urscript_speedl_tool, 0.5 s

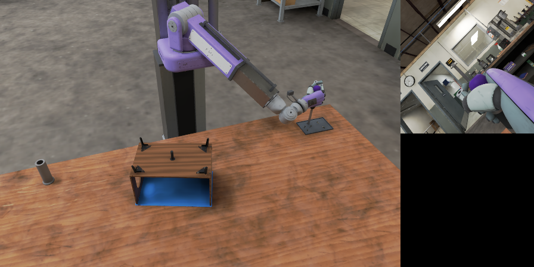R 526 833 1340, 32 -11 94, 91 -26 -33, 0, tips 36 66 101, 19 32 73, 6 29 74, -8 26 69, -20 27 69. Base. Camera 1031, -2 64 77, 100 3 0

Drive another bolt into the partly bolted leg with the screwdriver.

speedl(in_tool([0.018, -0.061, -0.012, 0.30, 0.08, 0.04]), a=5)
rq_move(255)
set_thumb([0.000, 0.000, 0.000])
set_index([0.000, 0.000, 0.000])
set_middle([-0.002, -0.001, 0.001])
set_ring([0.000, 0.000, 0.000])
set_little([0.000, 0.000, 0.000])
set_base([0.000, 0.000, 0.000])
